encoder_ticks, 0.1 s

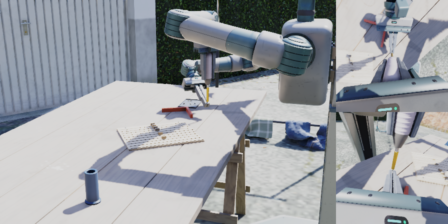R joints 58 47 -67 91 128 -90 88, 482 -171 67, -56 66 -50, 76 65 1, 2. L joints 103 -3 -91 95 -77 87 60, 473 -159 200, 0 0 -100, -62 -78 0, 35. Torso joints 619. Base. Camera -41 1696 618, 34 -89 -29, -94 -35 -2
2708,2581,1286,3082,3507,1027,3055,2,3219,2009,1016,3131,1167,3040,2729,35,619,0,0,2048

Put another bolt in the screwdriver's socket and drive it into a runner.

2708,2581,1288,3083,3512,1026,3056,0,3218,2008,1013,3132,1165,3040,2729,0,619,0,0,2048
